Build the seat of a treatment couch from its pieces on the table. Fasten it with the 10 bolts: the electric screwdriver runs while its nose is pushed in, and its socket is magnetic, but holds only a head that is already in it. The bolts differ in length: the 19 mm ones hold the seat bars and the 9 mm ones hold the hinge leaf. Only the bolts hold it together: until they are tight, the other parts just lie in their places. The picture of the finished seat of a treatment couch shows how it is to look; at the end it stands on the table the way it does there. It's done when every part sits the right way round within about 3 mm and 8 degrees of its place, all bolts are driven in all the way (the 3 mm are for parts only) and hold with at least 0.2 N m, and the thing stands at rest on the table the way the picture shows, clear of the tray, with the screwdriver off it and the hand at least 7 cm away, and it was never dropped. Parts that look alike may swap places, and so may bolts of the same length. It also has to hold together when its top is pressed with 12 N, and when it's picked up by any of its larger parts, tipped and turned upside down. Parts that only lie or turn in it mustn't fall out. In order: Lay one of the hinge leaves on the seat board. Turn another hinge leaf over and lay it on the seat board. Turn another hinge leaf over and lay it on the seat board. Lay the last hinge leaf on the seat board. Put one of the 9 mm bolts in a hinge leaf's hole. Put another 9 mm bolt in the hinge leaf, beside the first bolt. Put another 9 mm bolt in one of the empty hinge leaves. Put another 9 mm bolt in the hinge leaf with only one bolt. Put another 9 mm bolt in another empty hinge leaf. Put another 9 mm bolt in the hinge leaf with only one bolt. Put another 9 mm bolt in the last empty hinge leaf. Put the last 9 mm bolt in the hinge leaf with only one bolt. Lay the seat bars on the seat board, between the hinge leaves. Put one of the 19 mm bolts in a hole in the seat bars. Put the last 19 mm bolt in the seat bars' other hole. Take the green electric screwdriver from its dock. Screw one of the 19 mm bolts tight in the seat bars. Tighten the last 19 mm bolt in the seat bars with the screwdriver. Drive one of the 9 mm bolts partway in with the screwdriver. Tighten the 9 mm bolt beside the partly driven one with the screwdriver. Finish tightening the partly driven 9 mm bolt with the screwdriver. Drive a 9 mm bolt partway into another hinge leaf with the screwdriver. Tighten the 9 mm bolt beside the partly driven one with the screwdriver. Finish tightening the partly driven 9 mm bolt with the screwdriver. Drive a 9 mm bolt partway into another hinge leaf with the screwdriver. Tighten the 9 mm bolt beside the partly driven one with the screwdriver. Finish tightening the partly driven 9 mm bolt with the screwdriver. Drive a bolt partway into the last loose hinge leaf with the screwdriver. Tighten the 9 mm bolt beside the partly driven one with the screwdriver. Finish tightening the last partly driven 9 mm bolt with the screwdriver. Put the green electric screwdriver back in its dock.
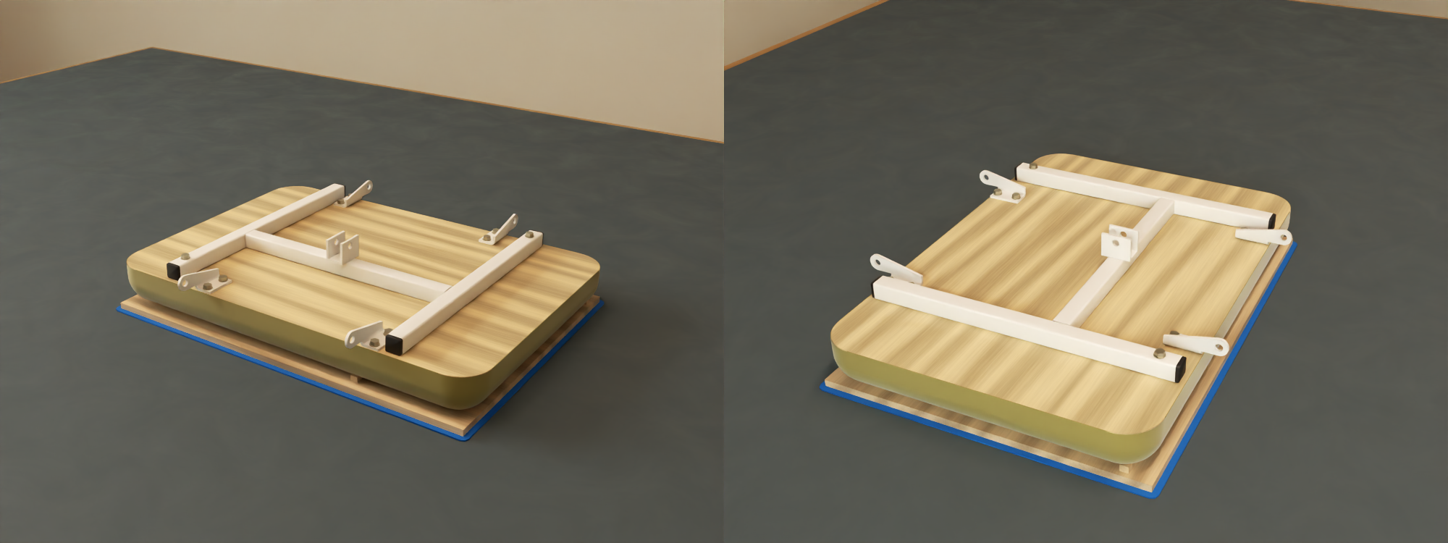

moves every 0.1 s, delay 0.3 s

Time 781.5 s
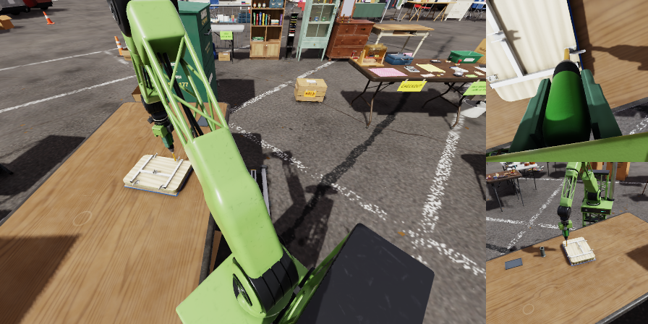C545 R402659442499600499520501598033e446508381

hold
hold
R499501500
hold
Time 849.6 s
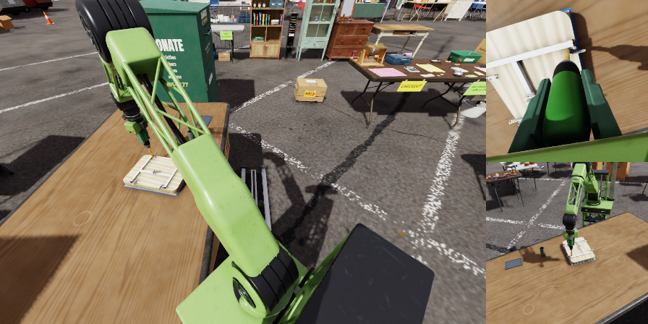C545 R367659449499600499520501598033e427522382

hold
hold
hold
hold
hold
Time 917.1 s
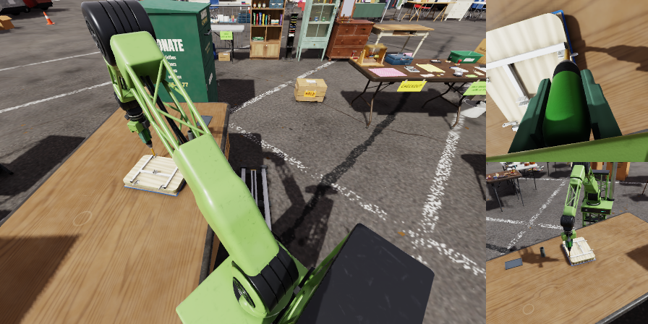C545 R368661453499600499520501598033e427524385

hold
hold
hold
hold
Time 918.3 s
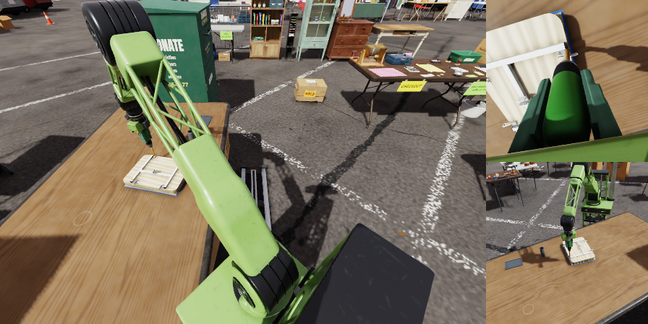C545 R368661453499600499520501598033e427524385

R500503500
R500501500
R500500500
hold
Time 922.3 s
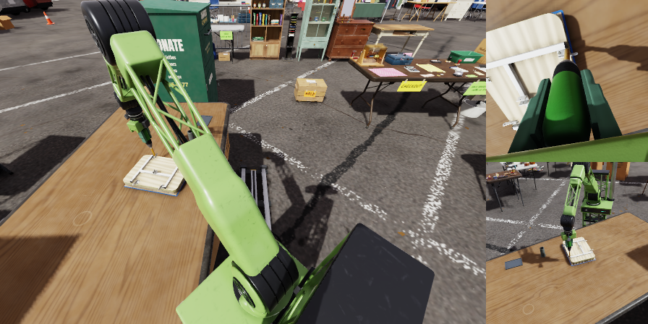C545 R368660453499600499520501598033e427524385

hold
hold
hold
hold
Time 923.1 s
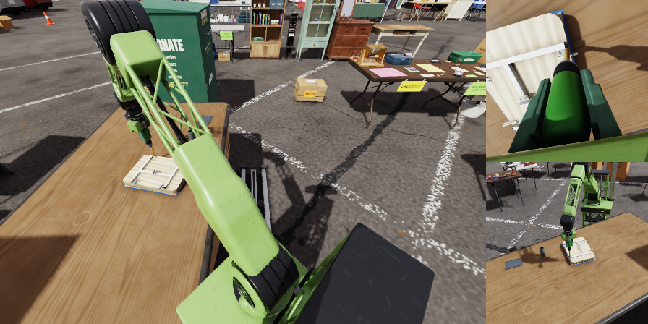C545 R368660453499600499520501598033e427524385

hold
hold
hold
hold
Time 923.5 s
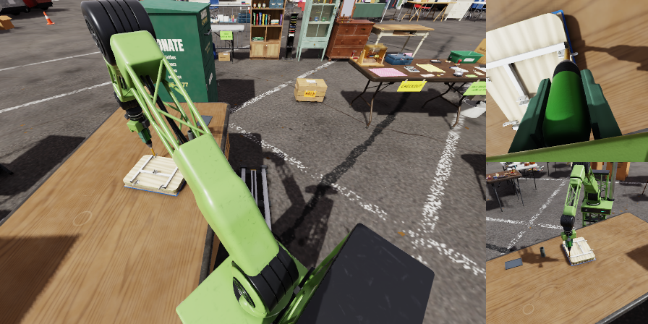C545 R368660453499600499520501598033e427524385

hold
hold
R500501500
R500499500
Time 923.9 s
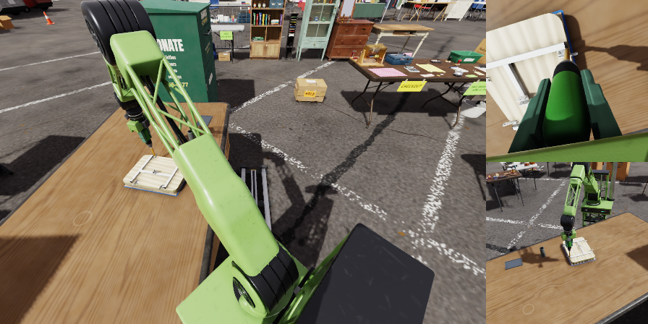C545 R368660453499600499520501598033e427524385

R500498500
R500496500
R500493500
R500490500
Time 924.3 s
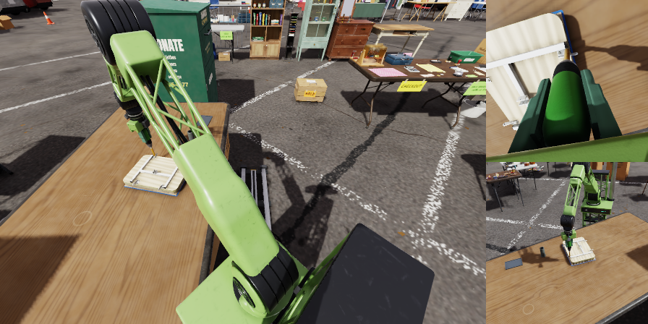C545 R368660453499600499520501598033e428524385

R499490500
R497491501
R494492501
R495495501
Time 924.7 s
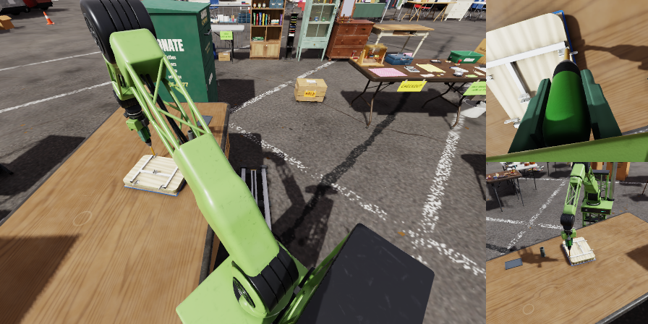C545 R368657453499600499520501598033e428522384

R496498501
hold
hold
hold
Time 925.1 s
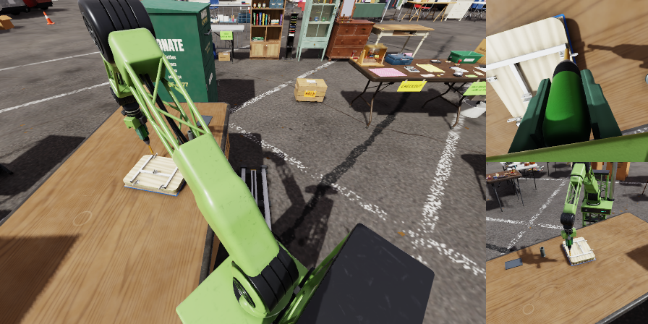C545 R366655453499600499520501598033e428522384

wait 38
R502500499
R504502499
R506504498
R506506498
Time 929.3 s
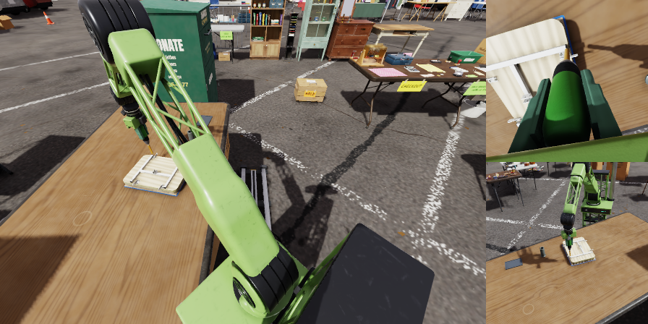C545 R366655453499600499520501598033e428522384

R504506499
R501505501
R500504500
R500502500
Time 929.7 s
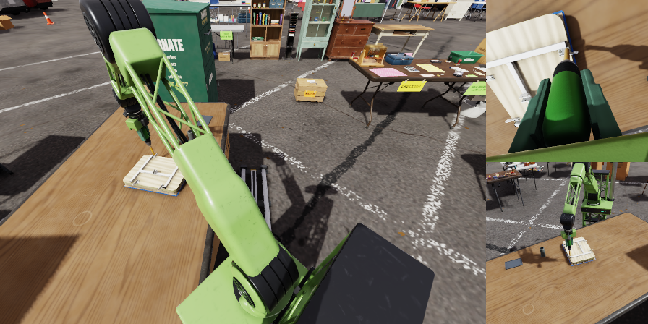C545 R368658452499600499520501598033e428522384

R500501500
R500502500
R500502500
R500502500
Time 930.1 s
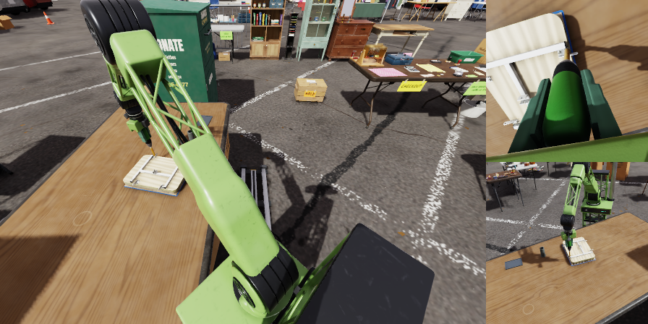C545 R368659453499600499520501598033e428523385

hold
R500501500
hold
hold
hold
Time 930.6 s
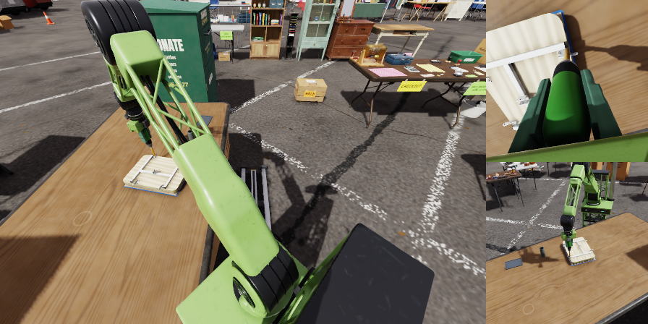C545 R368660453499600499520501598033e428524385

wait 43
R500500500
R500499500
R500497500
R500495501
R500494502
R500496503
hold
R501501501
R501501500
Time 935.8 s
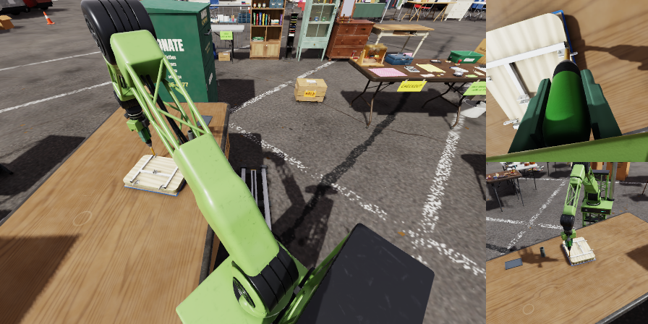C545 R368659453499600499520501598033e428523385

R500502500
hold
hold
R500501501
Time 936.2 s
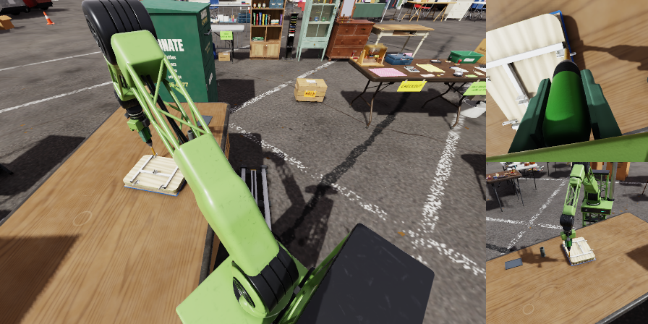C545 R368659453499600499520501598033e428524385

hold
hold
hold
hold
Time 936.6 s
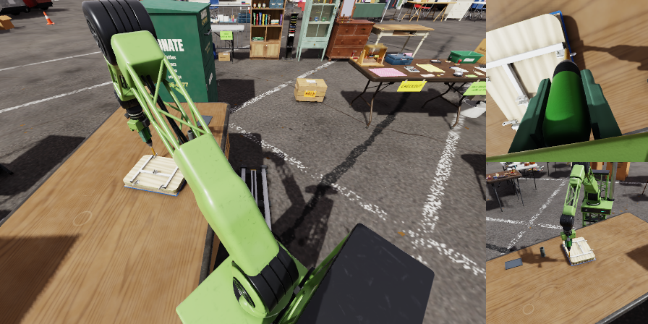C545 R368659454499600499520501598033e428524386

hold
hold
hold
hold
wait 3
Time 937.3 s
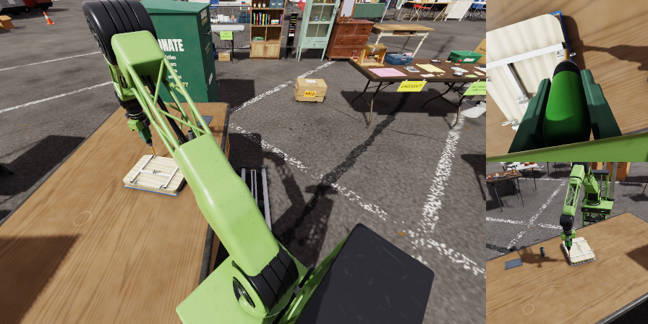C545 R368659454499600499520501598033e428524386

hold
hold
hold
hold
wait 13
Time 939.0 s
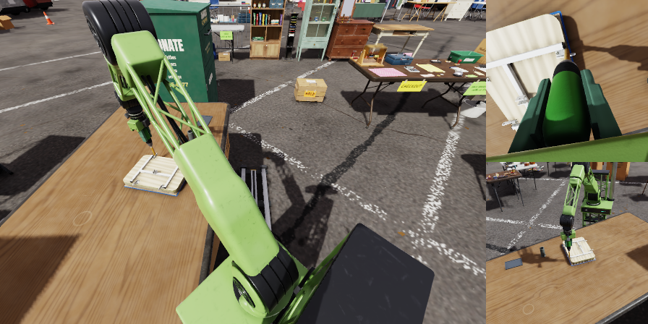C545 R368659454499600499520501598033e428524385

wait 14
R500500500
R500499500
R500496500
R500494498
R499494495
R498496491
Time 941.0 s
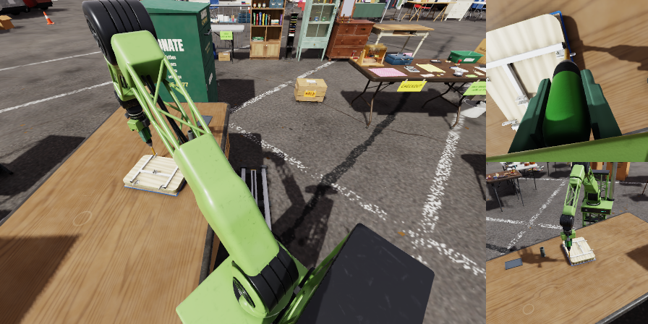C545 R368659454499600499520501598033e428523385

R498498489
R498499490
R499502493
R499503497
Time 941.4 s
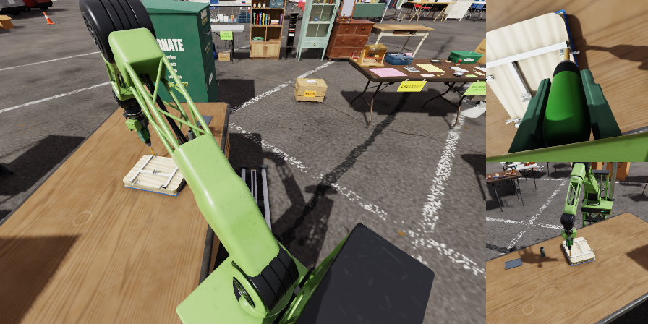C545 R368658451499600499520501598033e428522384

R499503499
R499502500
R500502500
hold
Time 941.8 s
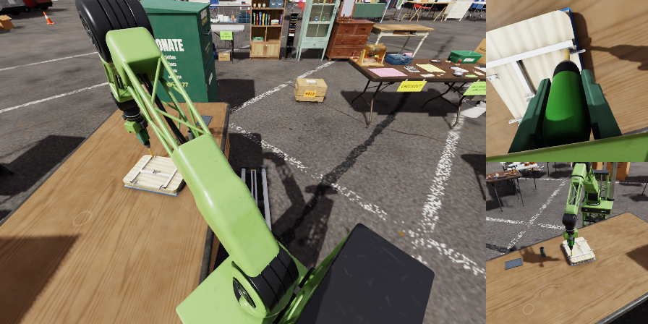C545 R367659449499600499520501598033e427522382

R500502500
hold
R500503500
R500503500
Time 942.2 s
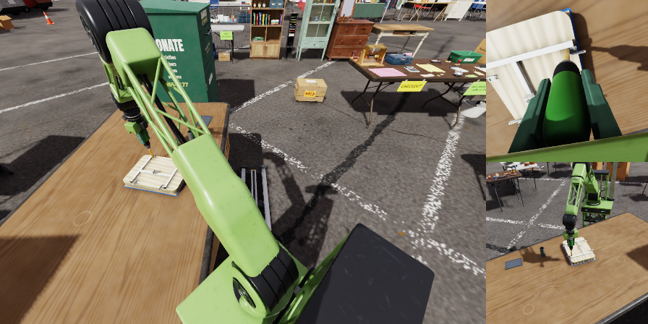C545 R367659449499600499520501598033e427522383

R500504500
R500504500
R500505500
hold
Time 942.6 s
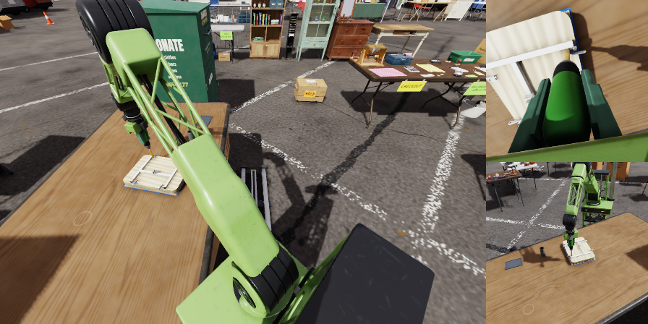C545 R367660449499600499520501598033e427522383

hold
hold
R500503500
hold
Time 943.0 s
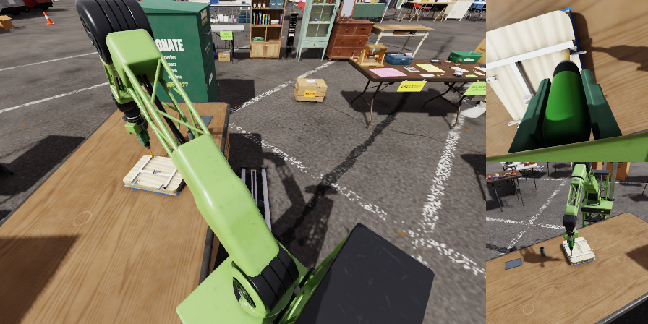C545 R367660449499600499520501598033e427522383

hold
R500503500
hold
hold
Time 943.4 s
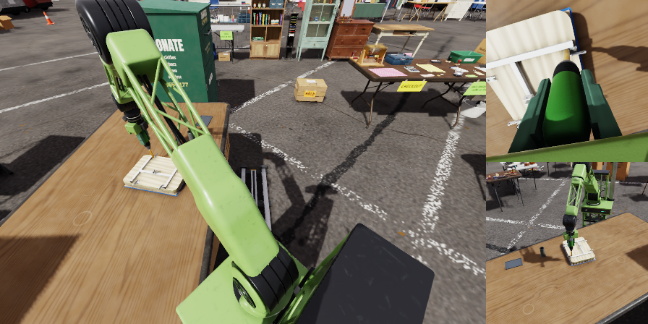C545 R367661449499600499519501598033e427522383

hold
R500503500
hold
hold
hold
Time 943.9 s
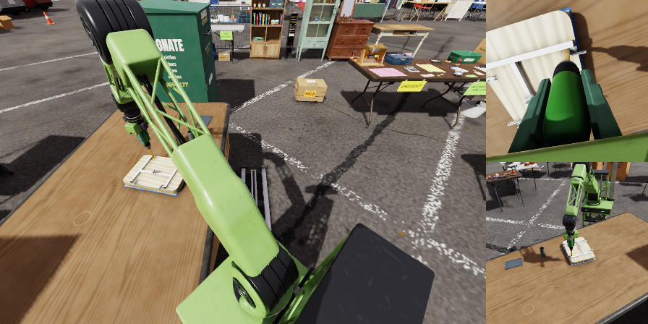C545 R367661449499600499520501598033e427522383

hold
hold
hold
hold
R500504500
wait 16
R500502500
R500501500
R500500500
hold
R500501500
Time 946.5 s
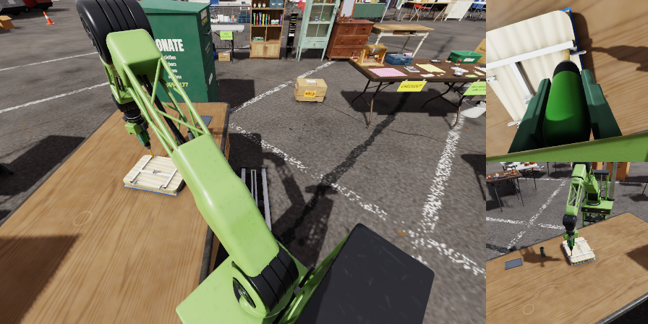C545 R367660449499600499520501598033e427522383

hold
hold
hold
hold
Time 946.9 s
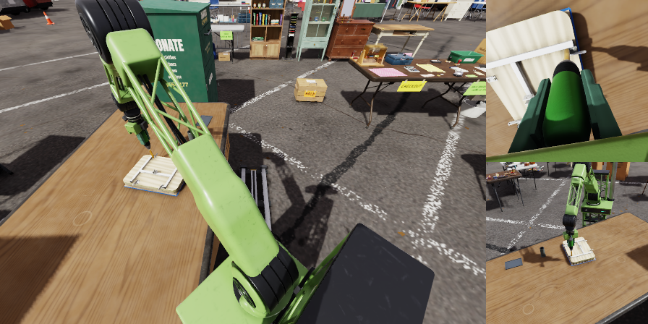C545 R367660449499600499520501598033e427522383

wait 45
R500501500
R500499500
R500497500
R500496499
R499495498
R499495497
R499498497
R500501498
hold
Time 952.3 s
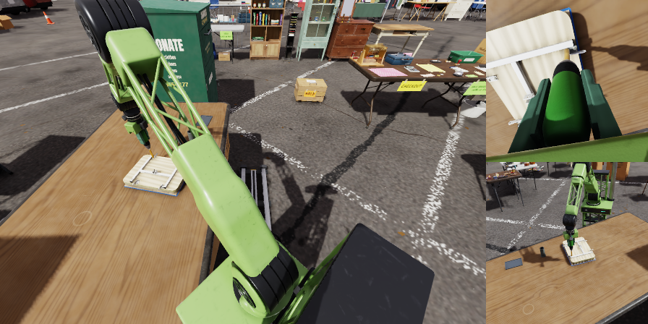C545 R367659448499600500520501598033e427521382

R501502500
hold
R500501501
hold
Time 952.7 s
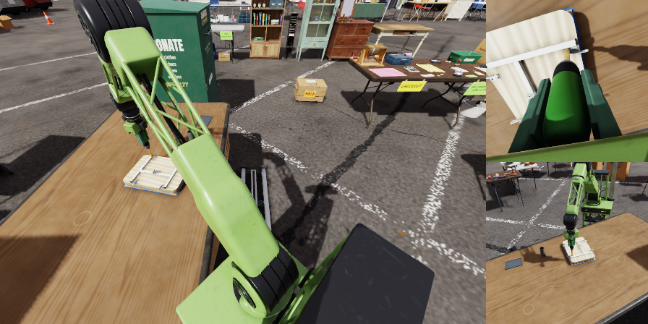C545 R367659447499600499520501598033e427521382

hold
R500501500
hold
hold
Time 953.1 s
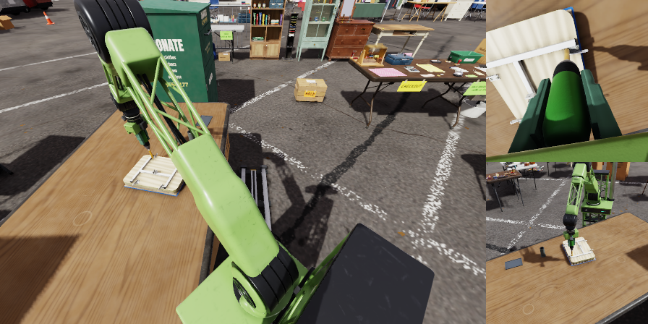C545 R367659448499600499520501598033e427522382

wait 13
R500500500
R500499499
R499498498
R499497497
R499499497
R500501497
R500504498
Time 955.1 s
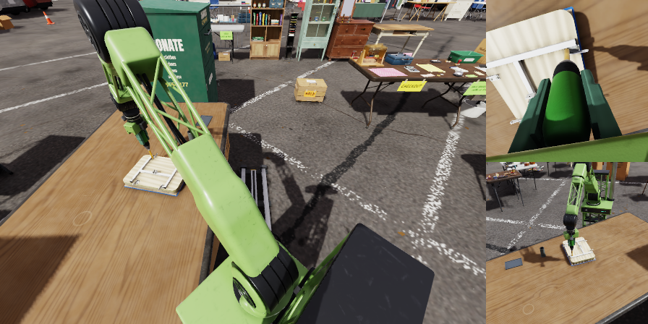C545 R367659447499600499520501598033e427521381

R500503499
R500503500
hold
hold
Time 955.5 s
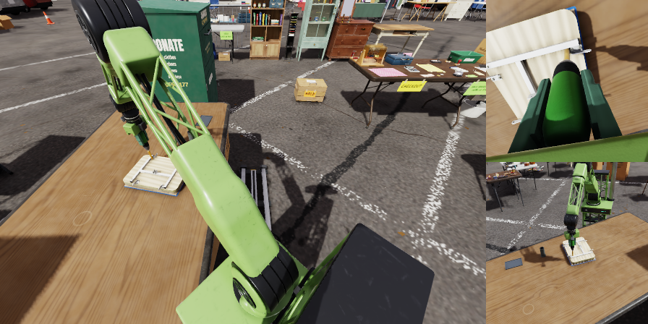C545 R367660446499600499520501598033e426521381

R500501500
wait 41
R500500500
R500499500
R500496500
R500491500
R501486500
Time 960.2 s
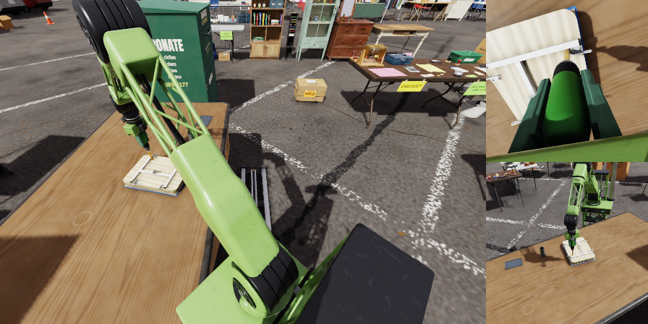C545 R367661446499600499520501598033e426522381

R505483499
R514482498
R525483496
R536489494
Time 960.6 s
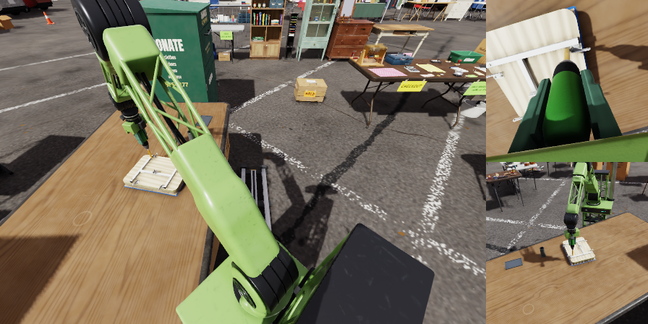C545 R368656446499600499520501598033e428519380

R542495493
R545498493
R544500493
R542504493
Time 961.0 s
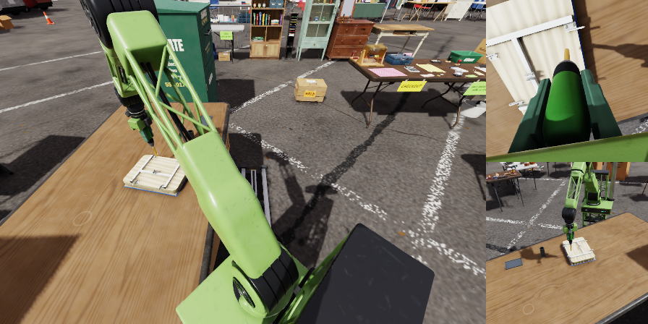C545 R382651444498600499520501598033e438511377

R535508494
R523512496
R512514498
R505512499
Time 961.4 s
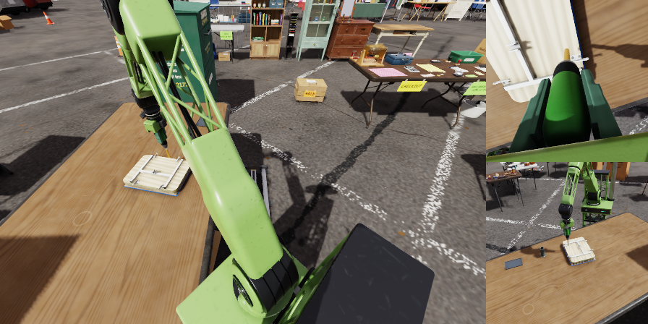C545 R399653441498600499520501598033e447505377

R501508500
R500504500
R500502500
R500500500
